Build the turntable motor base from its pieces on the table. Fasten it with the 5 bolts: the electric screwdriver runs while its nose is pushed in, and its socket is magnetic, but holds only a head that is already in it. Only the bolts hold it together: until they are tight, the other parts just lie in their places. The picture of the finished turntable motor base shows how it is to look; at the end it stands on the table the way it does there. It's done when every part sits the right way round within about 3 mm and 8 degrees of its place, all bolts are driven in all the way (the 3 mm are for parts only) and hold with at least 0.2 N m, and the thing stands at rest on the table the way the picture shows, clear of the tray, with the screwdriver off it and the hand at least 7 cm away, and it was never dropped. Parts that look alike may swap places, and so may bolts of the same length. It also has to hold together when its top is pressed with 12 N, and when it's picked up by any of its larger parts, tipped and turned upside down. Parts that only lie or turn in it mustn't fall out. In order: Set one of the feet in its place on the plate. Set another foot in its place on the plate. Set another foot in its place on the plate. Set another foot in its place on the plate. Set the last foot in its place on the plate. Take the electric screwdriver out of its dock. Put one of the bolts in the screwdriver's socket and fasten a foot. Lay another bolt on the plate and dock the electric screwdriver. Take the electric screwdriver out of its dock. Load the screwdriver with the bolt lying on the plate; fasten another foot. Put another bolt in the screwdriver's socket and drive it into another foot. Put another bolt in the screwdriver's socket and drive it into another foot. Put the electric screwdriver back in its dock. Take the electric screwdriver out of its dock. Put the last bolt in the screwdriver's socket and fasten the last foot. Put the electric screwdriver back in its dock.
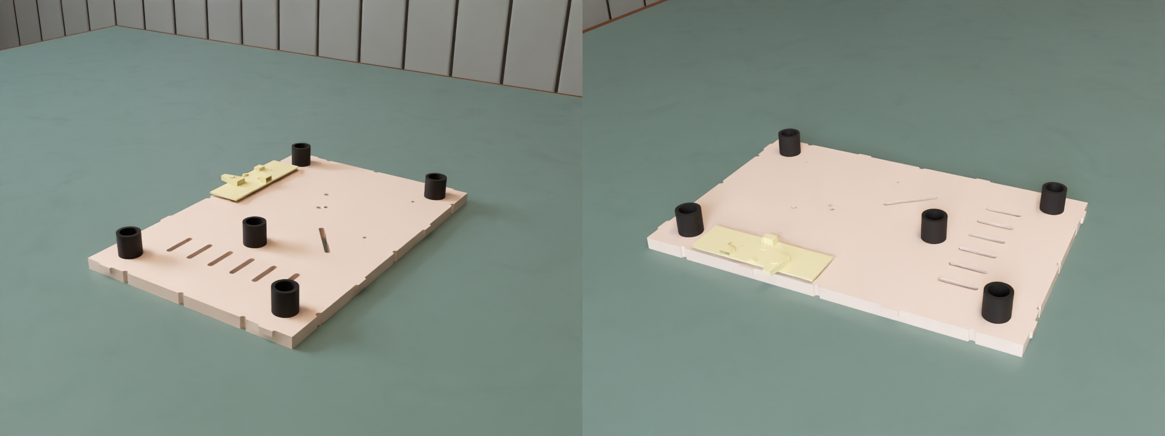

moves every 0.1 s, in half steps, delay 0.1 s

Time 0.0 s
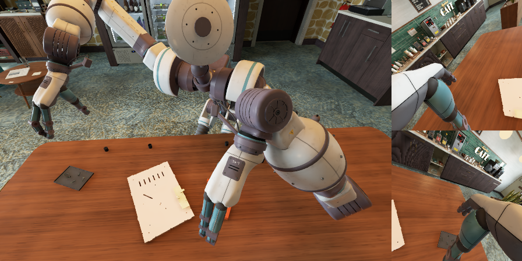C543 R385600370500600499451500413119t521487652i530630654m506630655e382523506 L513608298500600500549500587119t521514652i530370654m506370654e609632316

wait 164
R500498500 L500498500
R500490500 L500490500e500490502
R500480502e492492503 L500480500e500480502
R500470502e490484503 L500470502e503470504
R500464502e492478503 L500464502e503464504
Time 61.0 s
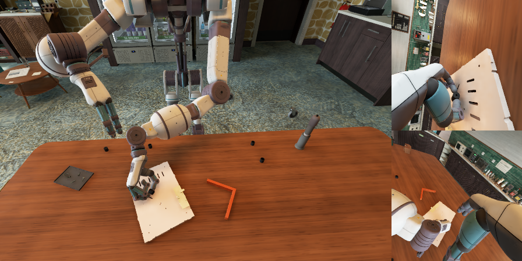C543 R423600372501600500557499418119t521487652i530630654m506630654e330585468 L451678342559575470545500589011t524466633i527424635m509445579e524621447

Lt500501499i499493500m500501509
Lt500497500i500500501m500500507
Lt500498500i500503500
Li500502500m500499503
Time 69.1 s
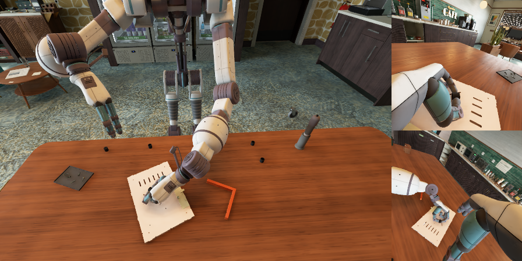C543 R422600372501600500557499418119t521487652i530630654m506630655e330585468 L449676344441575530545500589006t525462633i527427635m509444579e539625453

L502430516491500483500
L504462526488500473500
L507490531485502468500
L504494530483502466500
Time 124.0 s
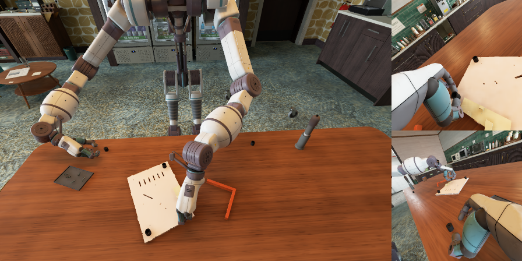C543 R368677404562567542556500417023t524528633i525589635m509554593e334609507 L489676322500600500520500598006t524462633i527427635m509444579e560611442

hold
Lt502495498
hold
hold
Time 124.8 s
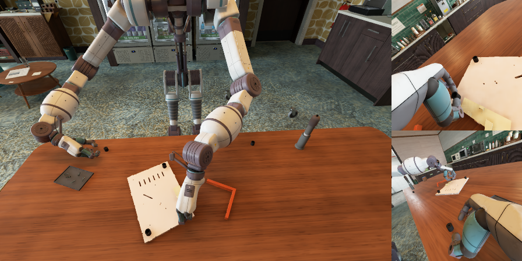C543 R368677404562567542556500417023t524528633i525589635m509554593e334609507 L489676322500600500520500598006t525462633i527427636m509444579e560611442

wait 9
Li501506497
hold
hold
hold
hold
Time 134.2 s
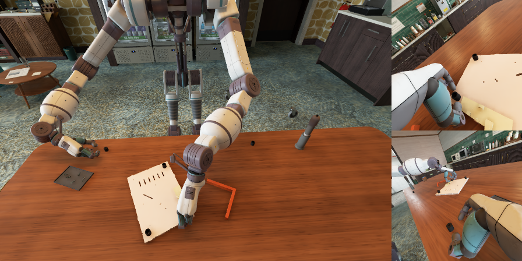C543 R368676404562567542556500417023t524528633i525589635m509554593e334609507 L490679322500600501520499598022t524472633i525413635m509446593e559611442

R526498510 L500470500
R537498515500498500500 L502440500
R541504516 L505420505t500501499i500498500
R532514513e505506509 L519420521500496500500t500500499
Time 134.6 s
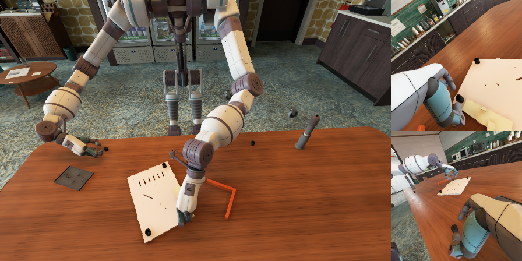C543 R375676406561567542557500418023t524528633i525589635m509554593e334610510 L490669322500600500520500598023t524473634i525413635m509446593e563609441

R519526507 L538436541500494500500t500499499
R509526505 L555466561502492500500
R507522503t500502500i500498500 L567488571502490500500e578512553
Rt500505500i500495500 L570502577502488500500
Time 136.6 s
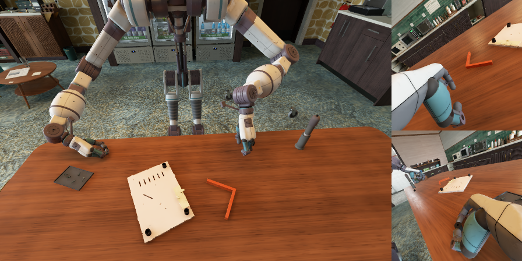C543 R377681408561567542557500418005t524538632i527573635m509554587e336612510 L556661394500600500482500598023t524472633i525411635m509446593e628596508

Rt500505499m500500496 L568502577502488500500e552426565
Rm500500496 L568500575500488500500
Ri501495498m500500496 L568502575500488500500
Rm500500496 L568506575502488500500
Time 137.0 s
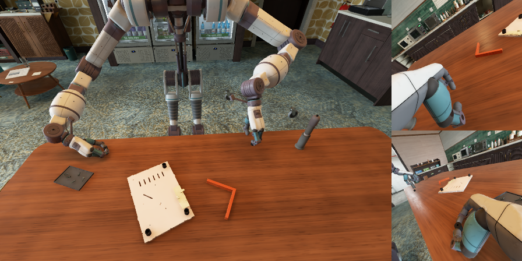C543 R377681408561567542557500418005t524538633i527573635m509554582e336612510 L571661409500600499474501596023t524472633i525411635m509446593e638580521

Rm500501497 L561508570502490500500
L546522550
Rm500502499 L524538529500496500500
Rt501505498 L510540511
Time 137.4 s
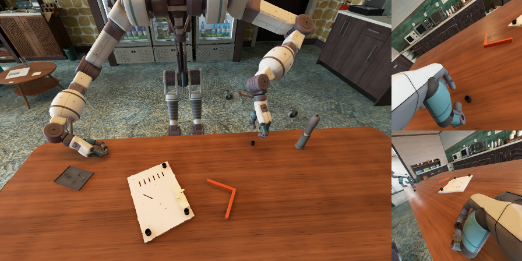C543 R377681408561567542557500418006t524538633i527573635m509554579e336612510 L580664419499600500469500595023t524472633i525411635m509446593e643568526

Rm500501499 L502528502
hold
L500506500
hold
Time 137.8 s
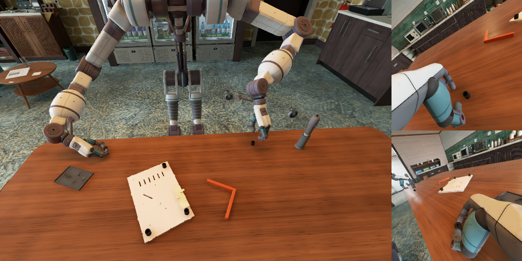C543 R377681408561567542557500418006t524538633i527573635m509556578e336612510 L581669420500600500468500595023t524472633i525411635m509446593e642571528

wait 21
Rt501505498
hold
hold
hold
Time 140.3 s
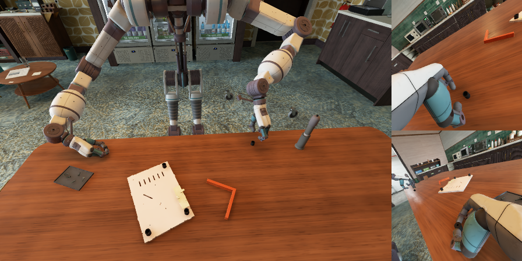C543 R378681408561567542557500418006t525538633i527573635m509556578e336612510 L581669420500600500468500595023t524472633i525411635m509446593e642571528

hold
Rt501505499
hold
hold
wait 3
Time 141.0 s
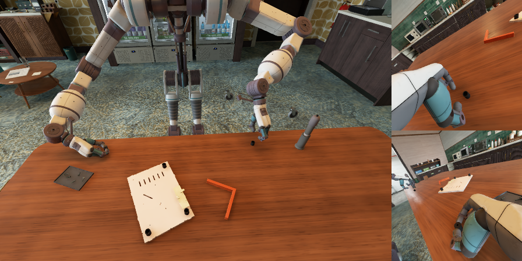C543 R377681408561567542557500418006t525538633i527573635m509556578e336612510 L581669420500600500468500595023t524472633i525411635m509446593e642571528

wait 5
Rt501505498
hold
R500494500
R500478500
R500456500
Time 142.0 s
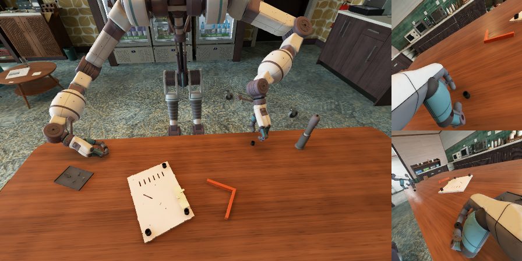C543 R378681408561567542557500418006t525538633i527573635m509556578e336611510 L581669420500600500468500595023t524472633i525411635m509446593e642571528

R502430500
R511418492497500505500
R525422476490500514500e466462505
R543444463483500521500
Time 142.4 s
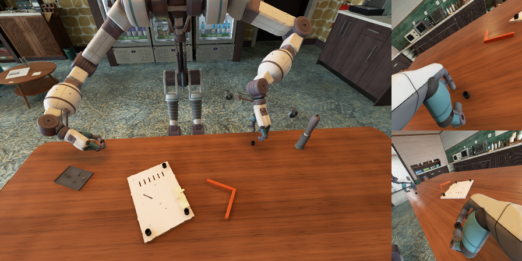C543 R379665406558571540557500418006t525538633i527573635m509556578e330604513 L580669420500600500468500595023t524472633i525411635m509446593e642571528

R556472453479500525500
R561490449478500527500
R563498446478500529500
R563500446478500531500
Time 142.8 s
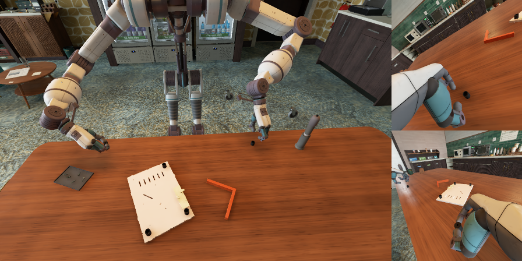C543 R389662397545584531557500418006t525538633i527573635m509556578e328603510 L581669420500600500468500595023t524472633i525411635m509446593e642571527

R563500448476502532500
R563500448476502530500
R565500448476500530500
R565502448476500532500
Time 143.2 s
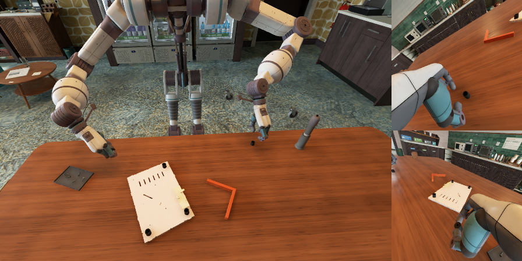C543 R401663385526595518557500418006t525538633i527573635m509556578e330604502 L581669420500600500468500595023t524472633i525411635m509446593e642571527

R565504450476500532500
R564504450476500532500
R564502450476500532500
R564504450476500532500
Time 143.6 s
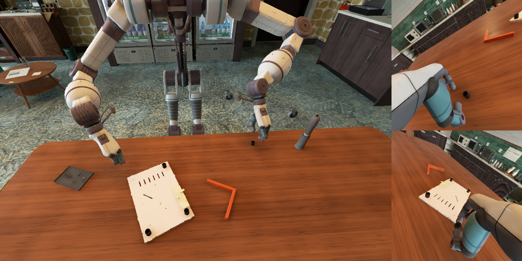C543 R412663374504600503557500418006t525538633i527573635m509556578e337609493 L581669420500600500468500595023t524472633i525411635m509446593e642571527

R565506450476500532500
R565506448476500532500
R565506448476500532500
R565508448476500532500
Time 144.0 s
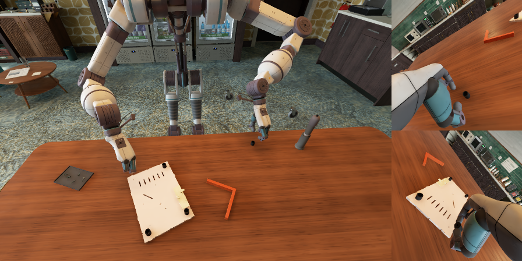C543 R426664362480597486557500418006t525538633i527573635m509556578e353619481 L581669420500600500468500595023t524472633i525411635m509446593e642571527

R565508448476500532500
R565508448476500532500
R564508450477500534500
R564510450476500532500
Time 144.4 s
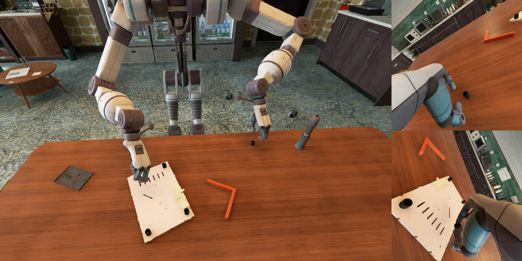C543 R436665352463589474557500418006t525538633i527573635m509556578e365625474 L581669420500600500468500595023t524472633i525411635m509446593e642571527

R562514453478500529500
R549528463481500525500
R529544478488500516500
R511552492495498509500
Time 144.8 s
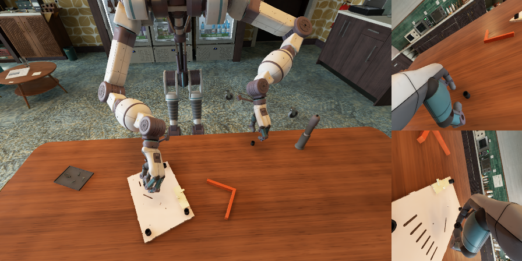C543 R446668342447576463557500418006t525538633i527573635m509556578e380629467 L581669420500600500468500595023t524472633i525411635m509446593e642571527

R502544500
R498526500
R500512500
R500504500
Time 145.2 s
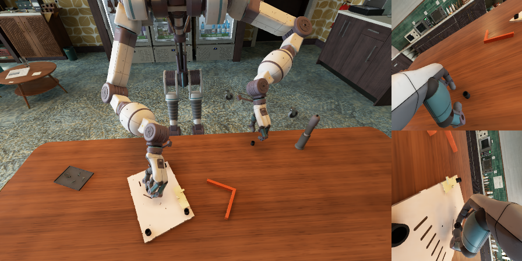C543 R447675342446575462557500418006t525538633i527573635m509556578e384631467 L580669420500600500468500595023t524472633i525411635m509446593e642571527

hold
hold
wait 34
R498504500
R498508502
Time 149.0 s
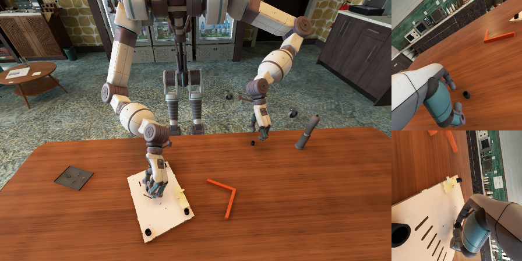C543 R447675342446575462558500418006t525538633i527573635m509556578e384631468 L581669420500600500468500595023t524472633i525411635m509446593e642571527

R496512503
R498510502i500495499
R498508500
R500506500
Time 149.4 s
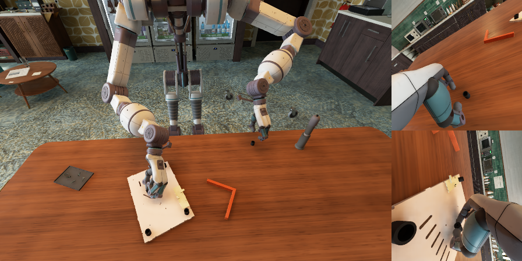C543 R446677342446575462558500418006t525538633i527573635m509556578e384631468 L581669420500600500468500595023t524472633i525411635m509446593e642571527

R500506500
R500506500
Ri501495497
hold
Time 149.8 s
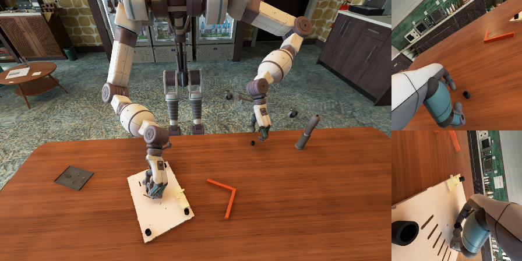C543 R446678342446575462558500418006t525538633i527573636m509556578e384631469 L581669420500600500468500595023t524472633i525411635m509446593e642571527

L500500500
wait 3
Rt501504499i501496499
Rt500501500i500499500
Rt500499500i500501500
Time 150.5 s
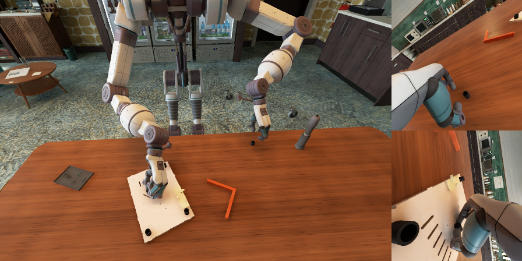C543 R446678342446575462558500418006t525538633i527573635m509556578e384631469 L581669420500600500468500595023t524472633i525411635m509446593e642571527

hold
Rt500499500i500501500
Rt500499500i500501500
Rt500497499i499504500
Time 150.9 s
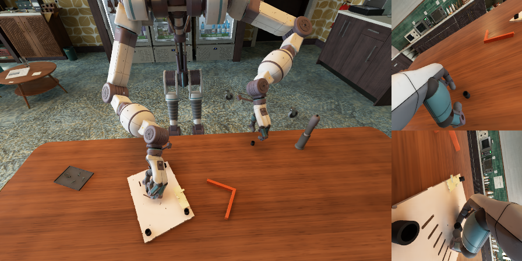C543 R446678342446575462558500418008t525536633i527574635m509556578e384631469 L581669420500600500468500595023t524472633i525411635m509446593e642571527

Rt500493499i499510500m500499504
Rt499491501i498514500m500499507
Rt499496500i498513500m500501508
Rt500501500i499509500m500500508
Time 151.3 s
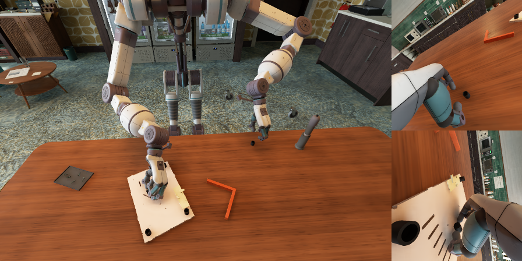C543 R446678342446575462558500418019t525529633i526583635m509555582e384631469 L581669420500600500468500595023t524472633i525411635m509446593e642571527

R500500500503502495500t500502500i500501500m500499508
R500498500506502489500t500501500i500499500
R500494500512500482500t500501500i501496500m500500501
R496498501517500475500t500504499i501495499m500500496
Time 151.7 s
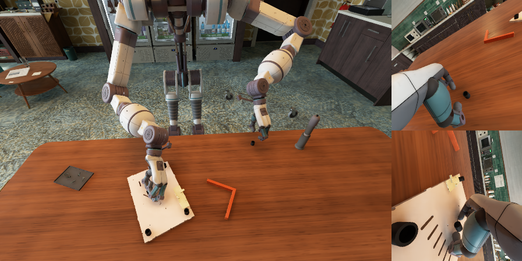C543 R446678342448577464557500418022t524530633i525589635m509554592e384631469 L581669420500600500468500595023t524472633i525411635m509446593e642570527

R494498499520500471500t500505499i500495499
R494502499522500471500i500496499m500500496
R498498498522500469500t500503500i500497500m500500496
R498498500524500468500t500497501i500502501m500500505
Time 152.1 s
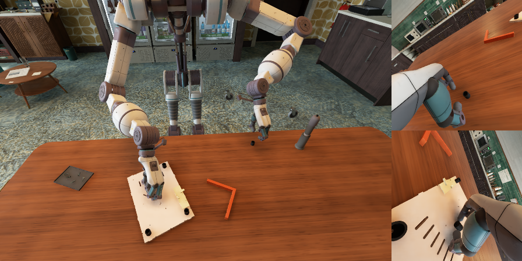C543 R446679343465591476557500418014t524534632i526583634m509554587e379629467 L581669420500600500468500595023t524472633i525411635m509446593e642570527

R496500501524500468500
R496500499524500468500
R496502499524502468500
R496500499524502468500
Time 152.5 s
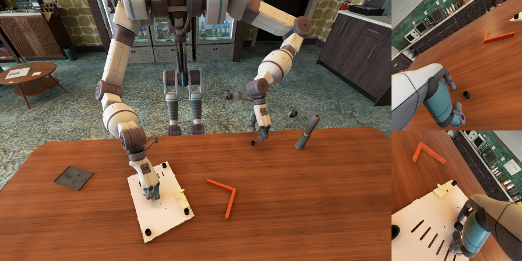C543 R447679344484598489557500418018t524531633i526585635m509554592e377626465 L581669420500600500468500595023t524472633i525411635m509446593e642570527

R496502499522500469500
R496502499522500469500
R495502497522500469500
R495502497523500466500
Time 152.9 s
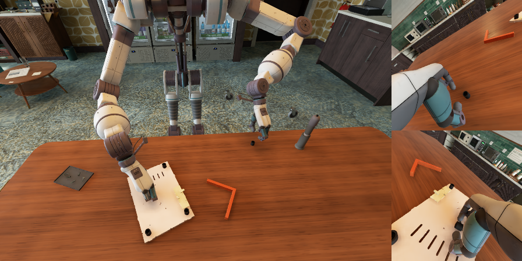C543 R447679344508600506557500418018t524531633i526586635m509554593e376624462 L581669420500600500468500595023t524472633i525411635m509446593e642570527

R495502497524500468500
R496504499522500469500
R497504496522502469500
R496508499522502469500
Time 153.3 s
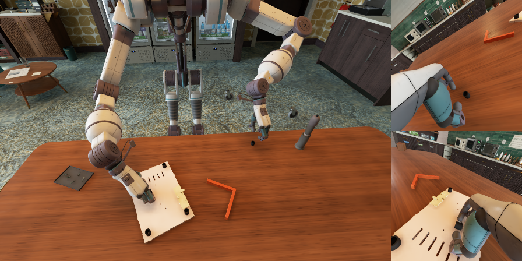C543 R447679344527594519557500418018t524531633i526586635m509554593e377623460 L581669420500600500468500595023t524472633i525411635m509446593e642570527

R495506497522500471500
R495506497520500473500
R500504498517500475500
R498504500515500480500
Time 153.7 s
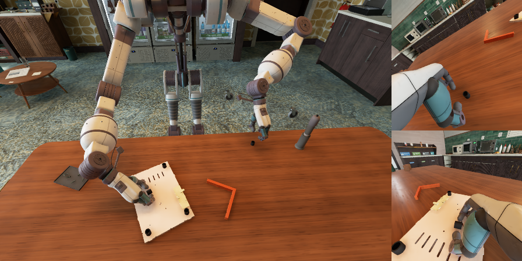C543 R448680344546583531556500417018t524531633i526586635m509554593e382623456 L581669420500600500468500595023t524472633i525411635m509446593e642571527

R500504500510500486500
R500504500507500491500
hold
Rt499499501
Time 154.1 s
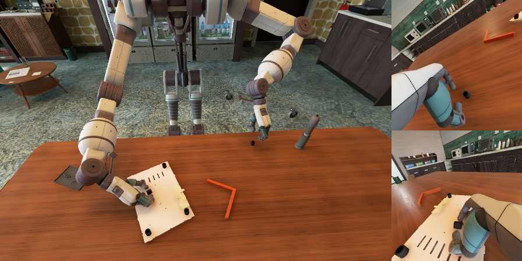C543 R448680344555574537556500417018t525531633i526586635m509554593e385623454 L581669420500600500468500595023t524472633i525411635m509446593e642571527

R500502500
Rt499503501i500497501
Rt499505500i500496500
Ri500495500
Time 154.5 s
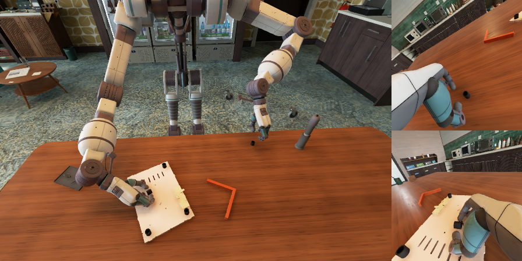C543 R448680344556574538557500418017t525532633i526584635m509554593e385623453 L581669420500600500468500595023t524472633i525411635m509446593e642571527

Rt499503500i500495500
Ri500496500
Rt499501500i500495500
Rt499502500i500495500
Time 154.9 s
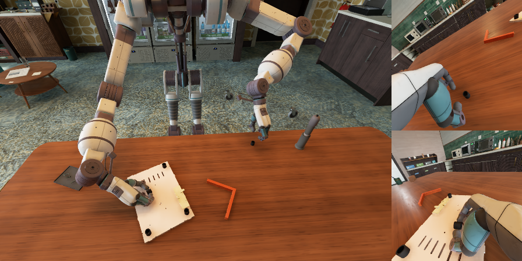C543 R448680344556574538556500417010t525536633i526579635m509554593e385623453 L581669420500600500468500595023t524472633i525411635m509446593e642571527

Rt499503500i500495500
Rt499504500i500495500
Rt499500500i500499500
Rt500501499i501498499m500500499
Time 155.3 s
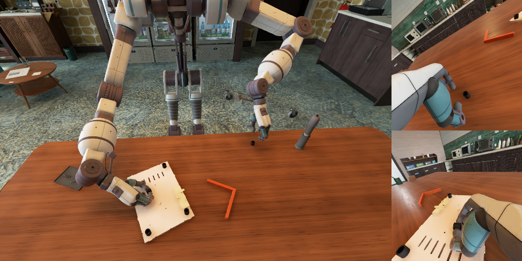C543 R448680344556574538556500417007t525537633i527574636m509554593e385623453 L581669420500600500468500595023t524472633i525411635m509446593e642571527

Rt500503498i501496497m500499496
Rt500504498
Rt500506498i501494498m500500496
Rm500500496
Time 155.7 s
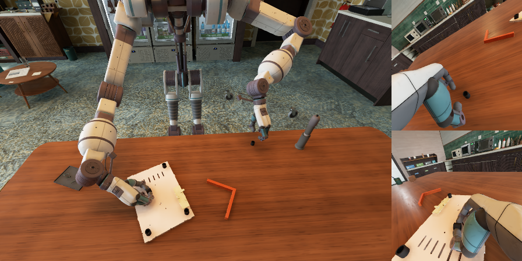C543 R448680344555574538556500417006t525537633i527573635m509553590e385623453 L581669420500600500468500595023t524472633i525411635m509446593e642571527

Rm500500496
Rm500500496
Rm500500496
Rm500500496
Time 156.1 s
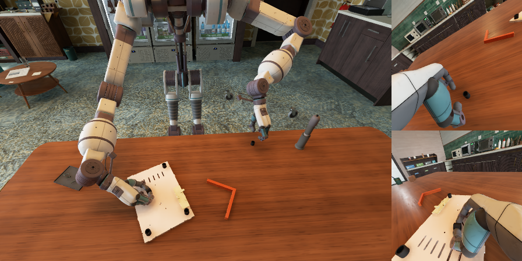C543 R448680344555574538556500417005t525538633i527573635m509554585e385623453 L581669420500600500468500595023t524472633i525411635m509446593e642570527

Rm500500496
Rm500501497
hold
Rm500502499
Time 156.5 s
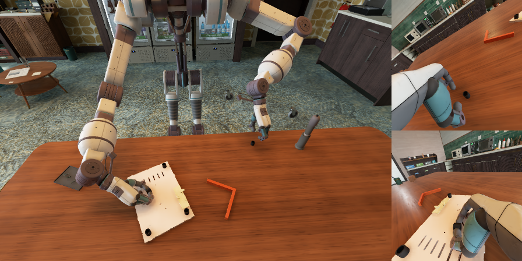C543 R448680344555574538556500417005t525538633i527573635m509555579e385623453 L581669420500600500468500595023t524472633i525411635m509446593e642570527

hold
hold
Rt500505499
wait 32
R500498500
R500482500
R500460500
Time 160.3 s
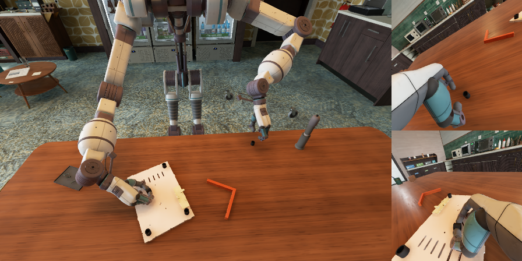C543 R448680344555574538556500417006t525538633i527573635m509556579e385623453 L581669420500600500468500595023t524472633i525411635m509446593e642571527

R496430501497500505500t501505498e465488507
R493424505492500511500
R487444510485500520500
R486476514482500527500
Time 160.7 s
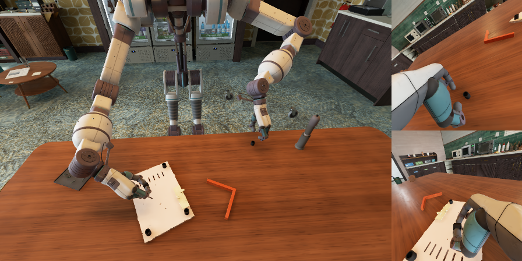C543 R446666345549580533556500417006t525538633i527573635m509556579e377621456 L581669420500600500468500595023t524472633i525411635m509446593e642570527

R484492514480500529500
R486494514478500529500
R484496514478500531500
R482498517476498532500
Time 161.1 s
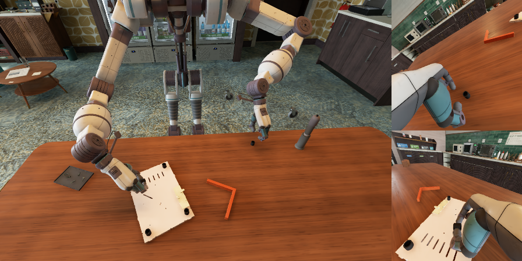C543 R443665347533592522556500417006t525538633i527573635m509556579e371620461 L581669420500600500468500595023t524472633i525411635m509446593e642570527

R484496516476498532500
R484498516478500531500
R486498514478500531500
R482500515478500531500
